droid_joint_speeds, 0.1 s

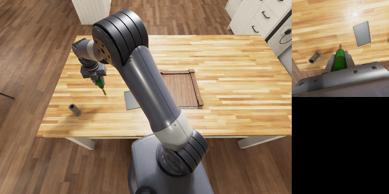R joints -33 48 71 0 62 37, 503 289 982, -1 0 -100, -7 -100 0, 30. Torso joints 571. Base. Camera 8 140 1580, 50 -11 -86, -22 -98 0

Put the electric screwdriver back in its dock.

[-0.39, 0.22, -0.49, 0.00, 0.26, 0.39, 1.00, 0.000, 0.000, 0.000, 0.00]
